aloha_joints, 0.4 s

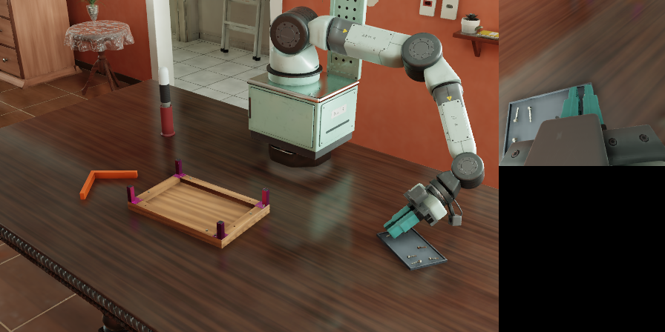R joints -104 89 -44 65 2 63 122, 229 446 24, 66 -46 -60, -57 -82 0, 10. Camera 1365 983 815, -67 -58 -46, -65 76 0
[-1.812, 1.562, -0.762, 1.132, 0.029, 1.092, 2.128, 0.11]

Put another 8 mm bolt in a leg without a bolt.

[-1.810, 1.569, -0.760, 1.124, 0.030, 1.093, 2.131, 0.11]
